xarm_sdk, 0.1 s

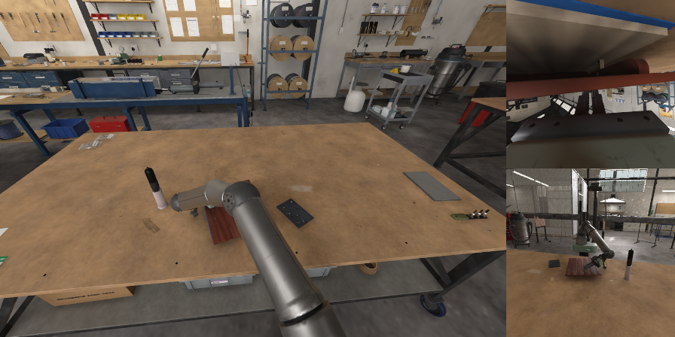R 693 211 816, 54 -76 -36, 81 58 0, 6. Base. Camera 19 142 1455, 80 -7 -60, -9 -100 0
arm.set_servo_cartesian([692.9, 210.6, 816.2, -179.5, 68.9, 126.3])
arm.set_gripper_position(46)
base.move(0.0, 0.0, 0.0)

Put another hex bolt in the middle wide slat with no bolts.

arm.set_servo_cartesian([690.9, 210.8, 815.2, -179.2, 68.6, 126.5])
arm.set_gripper_position(1)
